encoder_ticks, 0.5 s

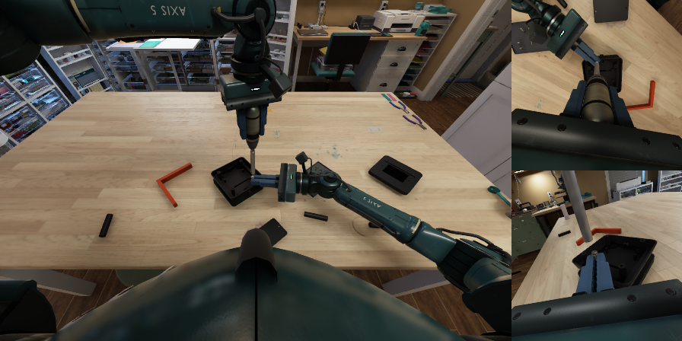R joints 32 37 -56 94 -50 35 -88, 453 1 844, 18 98 -12, 98 -18 0, 3. L joints 115 14 -102 87 -66 86 -90, 453 9 1024, 0 0 -100, -34 94 0, 33. Torso joints 346. Base. Head 0 48. Camera 108 0 1272, 67 0 -74, 0 -100 0
2408,2468,1413,3120,1485,2446,1050,3,3352,2204,887,3034,1297,3027,1021,33,346,0,0,2048,2049,2595

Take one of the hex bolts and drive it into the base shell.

2408,2468,1413,3120,1484,2446,1049,6,3333,2208,876,3039,1279,3009,1020,0,346,0,0,2048,2050,2595
